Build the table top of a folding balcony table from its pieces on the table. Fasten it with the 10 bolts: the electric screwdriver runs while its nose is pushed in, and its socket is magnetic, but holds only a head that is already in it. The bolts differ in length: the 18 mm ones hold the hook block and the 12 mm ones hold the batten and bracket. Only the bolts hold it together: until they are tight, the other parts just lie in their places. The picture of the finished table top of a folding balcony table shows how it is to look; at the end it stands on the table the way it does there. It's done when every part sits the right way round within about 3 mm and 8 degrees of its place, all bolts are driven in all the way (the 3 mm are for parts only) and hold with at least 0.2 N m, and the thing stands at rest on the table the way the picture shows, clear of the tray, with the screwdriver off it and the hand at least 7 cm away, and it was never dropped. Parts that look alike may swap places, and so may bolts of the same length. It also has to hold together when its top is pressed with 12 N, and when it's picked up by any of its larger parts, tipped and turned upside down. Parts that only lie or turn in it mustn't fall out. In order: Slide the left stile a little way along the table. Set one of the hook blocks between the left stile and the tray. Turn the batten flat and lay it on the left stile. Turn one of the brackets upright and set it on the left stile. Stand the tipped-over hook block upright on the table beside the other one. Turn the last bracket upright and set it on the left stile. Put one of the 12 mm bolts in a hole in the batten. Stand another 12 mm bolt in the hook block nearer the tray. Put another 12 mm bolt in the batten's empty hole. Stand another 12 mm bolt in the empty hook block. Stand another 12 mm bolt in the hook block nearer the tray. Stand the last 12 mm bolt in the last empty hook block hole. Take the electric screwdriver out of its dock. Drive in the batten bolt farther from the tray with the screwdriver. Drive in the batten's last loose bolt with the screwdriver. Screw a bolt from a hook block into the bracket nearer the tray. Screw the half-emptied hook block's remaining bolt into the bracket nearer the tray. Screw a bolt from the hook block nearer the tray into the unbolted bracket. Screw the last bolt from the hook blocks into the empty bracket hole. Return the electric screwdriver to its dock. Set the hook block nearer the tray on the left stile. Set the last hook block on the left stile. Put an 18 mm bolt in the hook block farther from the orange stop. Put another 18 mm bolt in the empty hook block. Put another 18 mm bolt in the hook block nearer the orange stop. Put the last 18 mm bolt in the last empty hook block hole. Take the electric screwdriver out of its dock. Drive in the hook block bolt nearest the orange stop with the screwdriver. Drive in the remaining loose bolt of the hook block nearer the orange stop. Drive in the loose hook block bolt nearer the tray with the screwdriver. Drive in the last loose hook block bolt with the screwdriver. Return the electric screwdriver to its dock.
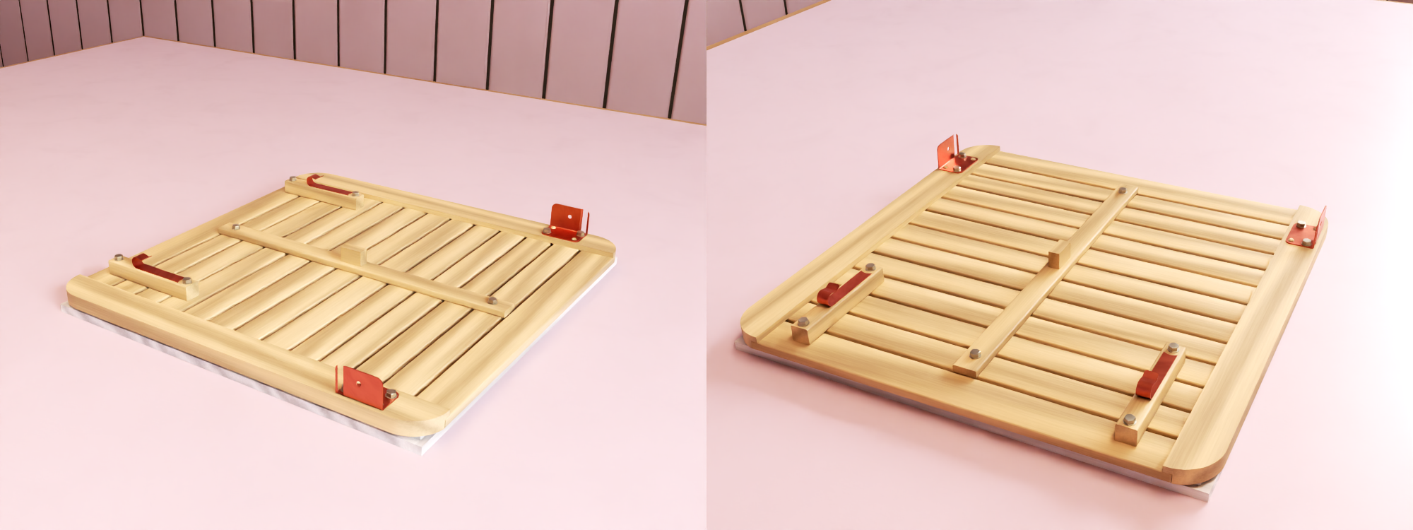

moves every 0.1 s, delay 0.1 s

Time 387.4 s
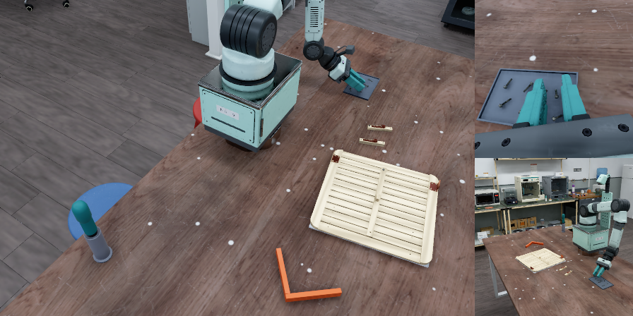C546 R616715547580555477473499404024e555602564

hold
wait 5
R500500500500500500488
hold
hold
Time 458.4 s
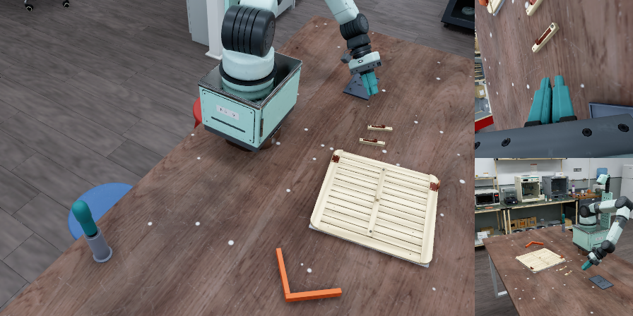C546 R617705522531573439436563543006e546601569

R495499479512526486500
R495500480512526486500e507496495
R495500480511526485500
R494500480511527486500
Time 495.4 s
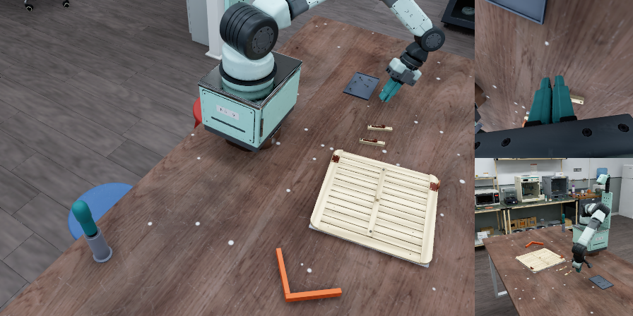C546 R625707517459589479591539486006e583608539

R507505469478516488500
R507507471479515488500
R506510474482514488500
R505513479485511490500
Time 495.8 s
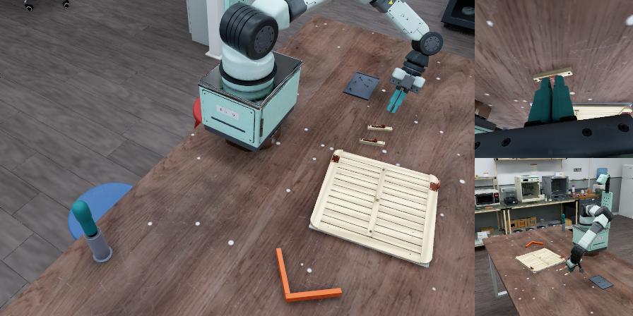C546 R628709503466585459588513454006e581616544

R503515488491506494500
R502515495496502497500
R501510498
hold
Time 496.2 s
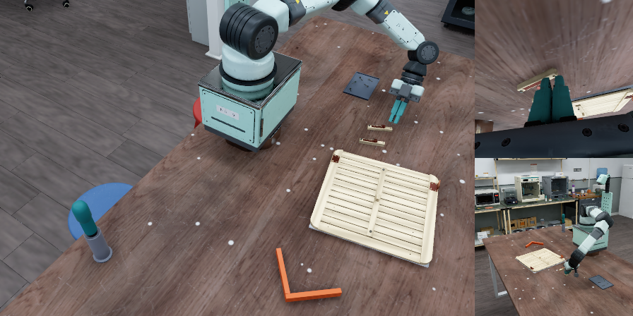C546 R630715497470581450583497444006e581625546

hold
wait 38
R500501500
R500502500
R500503500
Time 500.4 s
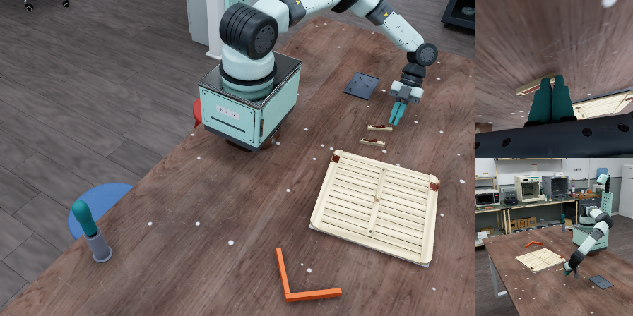C546 R630716497470581450583496444006e581625546

R500504500
R500505500
R500505500
R500504500
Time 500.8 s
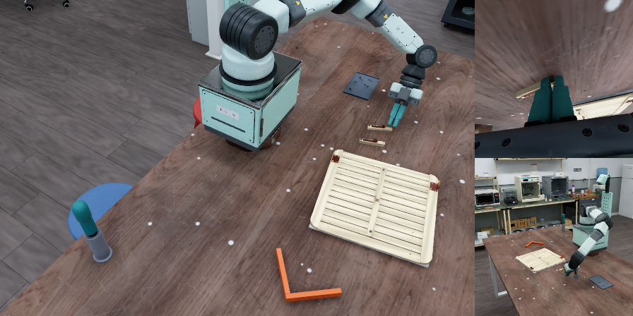C546 R630718497470581450583496444006e581627545

R500503500
R500502500
hold
hold
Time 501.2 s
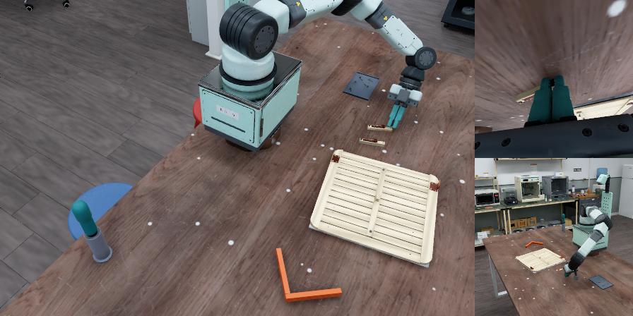C546 R630720497470581450583496444006e581628545

hold
hold
Re504493495
R500500500500500500508
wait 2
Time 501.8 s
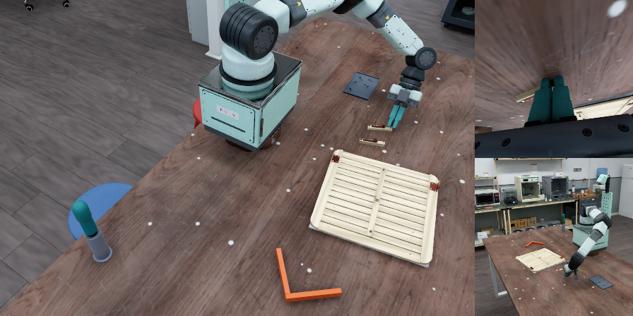C546 R630720497470581450583496444011e582626544

hold
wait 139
R500496501
R499486502501499502500
R496480507504494506500
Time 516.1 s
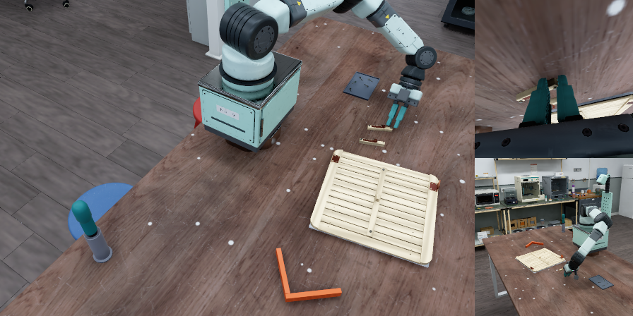C546 R630718497470581450583497445014e582625544

R492481515510487511500
R489484521514482516503
R488489522515480517500
R488492524517478517505
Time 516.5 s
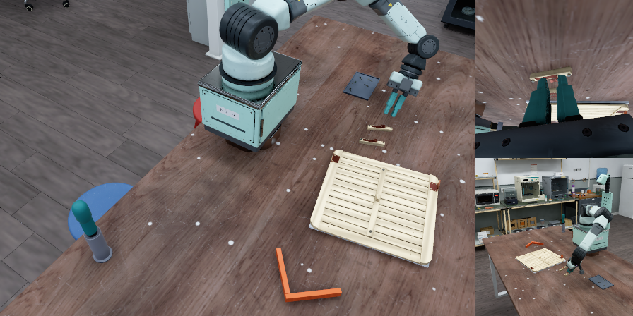C546 R626711504465583457591520464015e581616543

R488493525518478517500
R488494524518478517503
R488496524519478516500
R487498525520478515500
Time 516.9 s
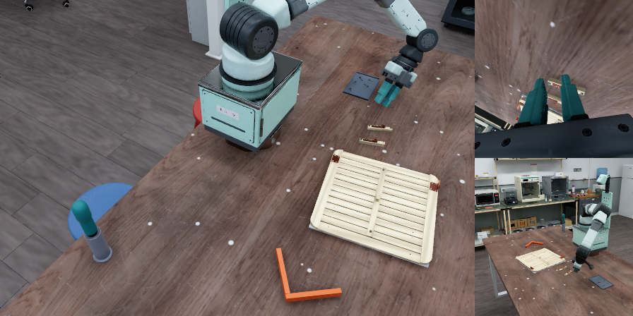C546 R621708515457584466588547505022e582609540

R487498524520478514500
R487498524520478514504
R488499525521478513500
R488500525522478512500e504499494
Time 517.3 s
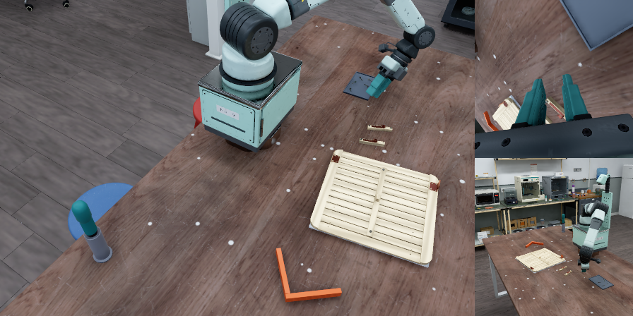C546 R615707526449583476568556548026e584605536

R488500525523479512500
R488501525523479511504
R488502524523479510500
R488504524523480509500
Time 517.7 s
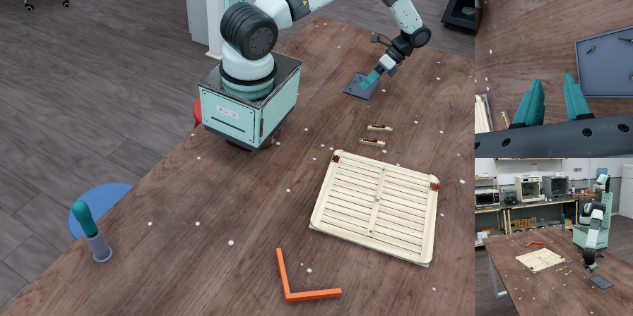C546 R610707537441580486537542583030e586605533

R488505523524481508500
R489507521522483507500
R491510519520485506500
R493512514514489504500
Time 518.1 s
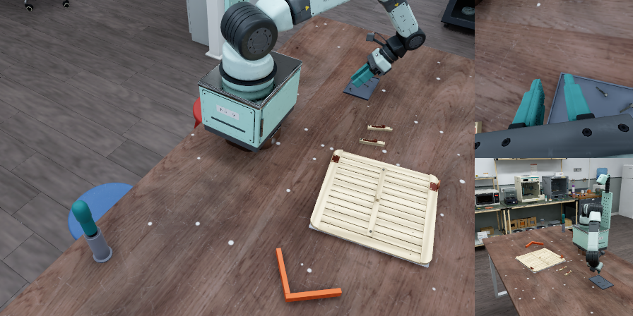C546 R605710546435576496508512599030e588608530

R496514508508493502500
R498513504504497501500
hold
hold
